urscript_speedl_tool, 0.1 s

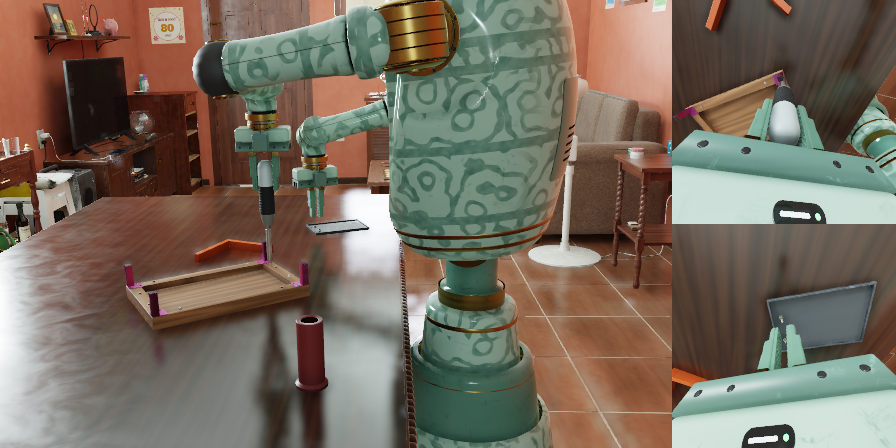R -64 435 1772, 0 100 -2, 93 0 37, 9. L -156 287 1429, 0 100 3, 100 0 -7, 32. Base. Camera 483, -1 26 97, 100 3 0

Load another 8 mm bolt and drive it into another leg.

speedl(in_tool([0.000, 0.000, 0.000, 0.00, 0.00, 0.00]), a=5) # right
rq_move(232) # right
speedl(in_tool([0.000, 0.000, 0.000, 0.00, 0.00, 0.00]), a=5) # left
rq_move(203) # left
set_base([0.000, 0.000, 0.00])
